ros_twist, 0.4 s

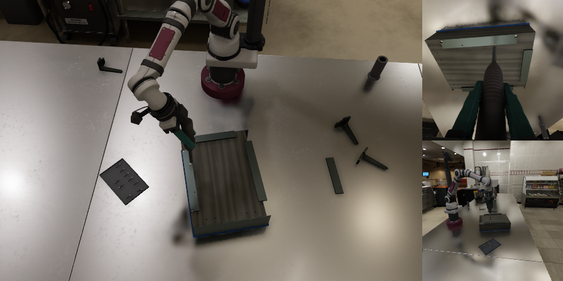R 424 -67 239, -3 40 -91, -100 -7 0, 32. Camera 981 36 1108, -54 -5 -84, -8 100 0

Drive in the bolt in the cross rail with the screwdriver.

twist: {linear: {x: 0.000, y: 0.000, z: -0.010}, angular: {x: 0.00, y: 0.00, z: 0.00}}
gripper: {position: 0.000}
